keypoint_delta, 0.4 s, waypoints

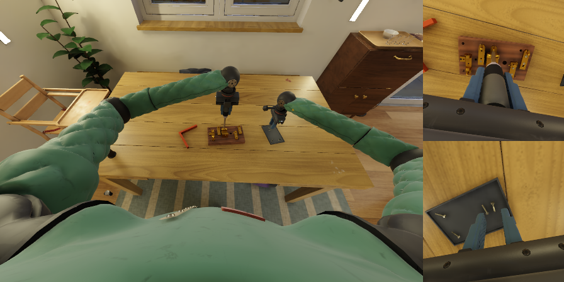R 392 720 582, 0 100 0, -1 0 100, 26. L 77 571 552, 1 100 0, 100 -1 -4, 31. Camera 762, 0 84 54, 100 0 0

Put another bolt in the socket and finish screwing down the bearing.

R501500500499500500499500500 L499500498491501500510501500
